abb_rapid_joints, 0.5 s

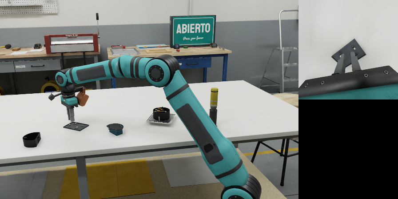R joints -52 31 72 0 77 113, 606 710 54, 0 -1 -100, 87 49 0, 17. Camera -814 509 607, 94 -15 -32, -16 -99 -2
MoveAbsJ [-52.5,31.3,71.7,0.0,76.9,112.9], vmax, fine, tool0;
g_MoveTo 17.0;

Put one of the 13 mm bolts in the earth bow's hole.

MoveAbsJ [-52.2,28.8,76.8,0.3,74.1,116.7], vmax, fine, tool0;
g_MoveTo 16.0;
